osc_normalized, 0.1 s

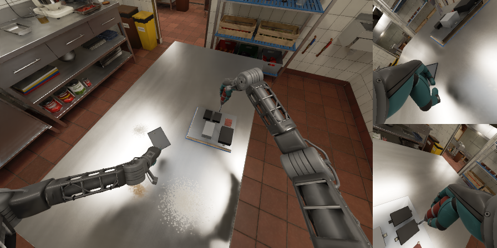R 737 -217 945, -5 2 -100, 98 20 -4, 27, tips 15 24 124, 23 65 125, 6 67 125, -10 44 56. L 426 167 792, 8 13 -99, -93 38 -2, 2, tips 17 -35 107, 18 -59 108, 7 -43 74, -10 -40 66. Base. Head 0 58. Camera 228 0 1477, 52 0 -85, 0 -100 0

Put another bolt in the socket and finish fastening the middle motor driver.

[0.000, 0.000, 0.000, 0.000, 0.000, 0.000, 0.75, 0.000, 0.000, 0.000, 0.000, 0.000, 0.000, 0.000, 0.000, 0.000, 0.000, 0.000, 0.000, 0.018, -0.002, -0.001, -0.012, 0.003, 0.115, 0.98, 0.000, 0.000, 0.000, 0.000, 0.000, 0.000, 0.000, 0.000, 0.000, 0.000, 0.000, 0.000, 0.000, 0.000, 0.000, 0.000, 0.000]
